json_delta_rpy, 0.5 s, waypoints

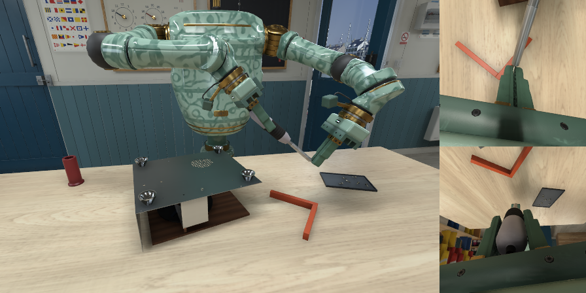R 505 64 233, 18 60 -78, -98 7 -18, 31. L 533 195 140, -11 -50 -86, -98 21 0, 2. Base. Camera 980 -120 364, -93 13 -35, 14 99 -1

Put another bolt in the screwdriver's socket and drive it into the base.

{"right": {"position": {"x": -0.6, "y": -1.0, "z": 1.5}, "rotation": {"roll": 0.1, "pitch": -0.1, "yaw": 0.0}, "grip": 0.19}, "left": {"position": {"x": -0.2, "y": 1.0, "z": 1.5}, "grip": 0.09}}
